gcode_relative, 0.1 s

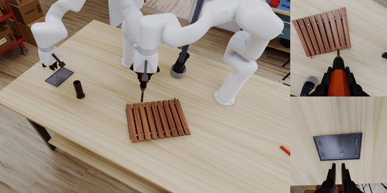R 405 -662 89, -6 -13 -99, 99 -14 -5, 13. L 384 -89 269, -1 -1 -100, 40 -92 0, 30. Camera 958 134 887, -59 -21 -78, -42 90 8

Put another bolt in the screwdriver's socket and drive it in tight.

T1 G91 G1 X2.7 Y-2.0 Z-6.9 A-0.8 B0.2 C0.0 S8.6
T2 G91 G1 X0.1 Y0.0 Z0.0 A0.0 B0.0 C0.0 S0.0
